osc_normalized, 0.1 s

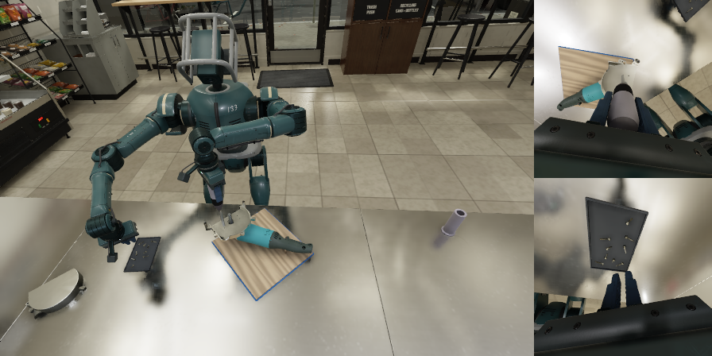R 510 -335 843, -39 -10 -92, 40 -91 -7, 10. L 475 14 1023, 0 0 -100, -84 -54 0, 38. Base. Camera 1075 204 1618, -75 -2 -67, 2 100 -6

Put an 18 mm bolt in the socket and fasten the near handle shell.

[0.006, -0.012, -0.070, -0.022, 0.004, -0.012, 0.82, 0.000, 0.000, 0.000, 0.000, 0.000, 0.000, 1.00, 0.000, 0.000, 0.000]
